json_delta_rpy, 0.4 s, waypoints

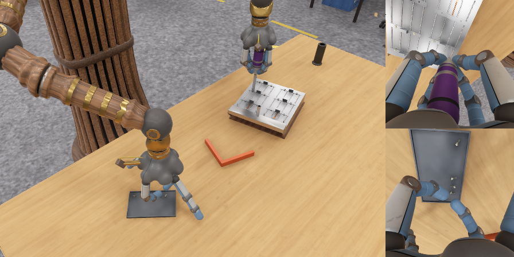R 749 -297 794, 0 0 -100, -11 99 0, 12, tips 0 -16 162, 146 0 157, 0 16 162, -146 0 158. L 623 289 928, 6 1 -100, -15 -99 -2, 19, tips 0 20 177, 22 0 178, 1 -18 177, -17 1 178. Base. Camera 1260 -660 1630, -53 51 -68, 69 72 0

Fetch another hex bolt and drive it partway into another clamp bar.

{"right": {"position": {"x": 0.3, "y": 0.3, "z": -0.2}, "thumb": {"thumb_x": 0.0, "thumb_y": -0.1, "thumb_z": 0.0}, "index": {"index_x": 0.1, "index_y": 0.0, "index_z": -0.1}, "middle": {"middle_x": 0.0, "middle_y": 0.1, "middle_z": 0.0}, "ring": {"ring_x": -0.8, "ring_y": 0.0, "ring_z": -0.2}}, "left": {"position": {"x": 1.3, "y": 0.1, "z": 8.0}, "rotation": {"roll": 0.1, "pitch": 0.3, "yaw": -0.1}, "grip": 0.02, "thumb": {"thumb_x": 3.0, "thumb_y": -17.0, "thumb_z": -10.2}, "index": {"index_x": -34.3, "index_y": 3.3, "index_z": -24.1}, "middle": {"middle_x": 3.8, "middle_y": 22.8, "middle_z": -14.5}, "ring": {"ring_x": 18.6, "ring_y": -4.5, "ring_z": -11.7}}}
